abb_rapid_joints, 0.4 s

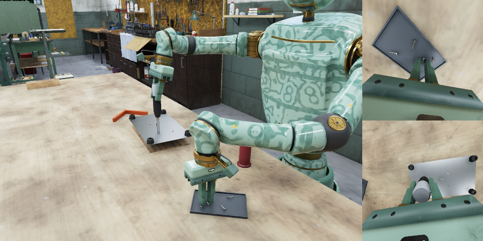R joints 99 49 -77 101 113 -110 86, 578 -255 959, 27 0 -96, 0 -100 0, 31. L joints 72 16 -57 62 92 -117 -21, 616 152 775, 0 0 -100, 100 -9 0, 12. Torso joints 239. Base. Camera 958 655 1251, -44 -82 -37, -88 48 -2
T_ROB_R: MoveAbsJ [98.6,48.9,-77.4,100.6,112.6,-109.7,85.5], vmax, fine, tool0;
T_ROB_R: g_MoveTo 31.2;
T_ROB_L: MoveAbsJ [71.9,15.6,-56.8,61.8,92.3,-116.7,-20.6], vmax, fine, tool0;
T_ROB_L: g_MoveTo 11.8;
Set_torso [239.2];
Set_base [0.0,0.0,0.0];

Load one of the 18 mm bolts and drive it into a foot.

T_ROB_R: MoveAbsJ [98.0,48.8,-77.5,100.3,112.1,-109.2,85.1], vmax, fine, tool0;
T_ROB_R: g_MoveTo 0.5;
T_ROB_L: MoveAbsJ [72.0,15.4,-56.8,61.4,92.1,-116.5,-20.8], vmax, fine, tool0;
T_ROB_L: g_MoveTo 11.9;
Set_base [0.0,0.1,0.0];
